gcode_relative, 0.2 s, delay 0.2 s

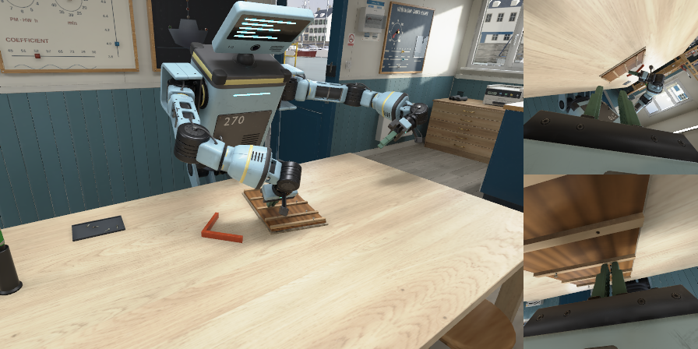R 418 -78 802, -63 17 -75, -25 -97 -1, 6. L 466 456 960, -17 -81 -56, 58 -54 60, 28. Base. Camera 1239 -709 1321, -76 54 -37, 57 82 3

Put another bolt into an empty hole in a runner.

T1 G91 G1 X0.0 Y0.0 Z-3.0 A0.0 B0.0 C0.0 S0.2
